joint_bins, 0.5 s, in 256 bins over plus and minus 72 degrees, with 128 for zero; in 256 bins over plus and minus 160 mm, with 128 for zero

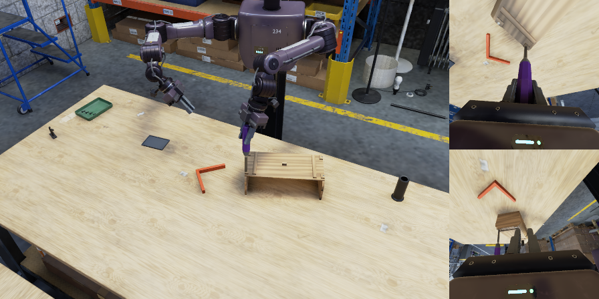R joints 93 74 -85 93 -79 38 31, 484 -292 263, 5 65 -76, -100 8 0, 14. L joints 109 2 -108 50 -64 25 97, 672 -36 286, 26 -29 -92, 76 65 1, 28. Torso joints 704. Base. Camera 1763 127 1189, -74 -16 -65, -18 98 -4

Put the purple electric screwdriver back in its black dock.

128 128 128 128 128 128 128 33 121 167 142 166 148 119 132 0 128 128 128 128
